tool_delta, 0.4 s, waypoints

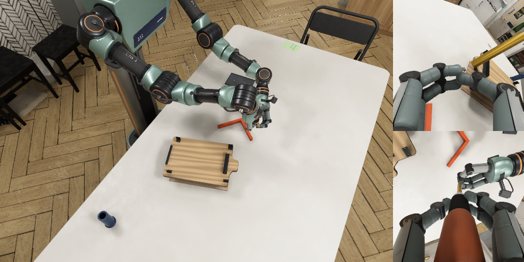R 185 822 598, 30 90 31, 39 -41 83, 18, tips 0 -18 145, 12 17 146, -12 18 146. L 223 945 639, -15 40 -90, -81 -57 -12, 0, tips 0 5 129, 12 -3 130, -12 -3 130. Base. Camera 1088, -4 83 56, 100 5 0

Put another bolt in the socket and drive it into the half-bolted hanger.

R499500501500500500485t500533481i500476489m500474488 L500500500500500501500t500496498i500503499m500502499 B500500500
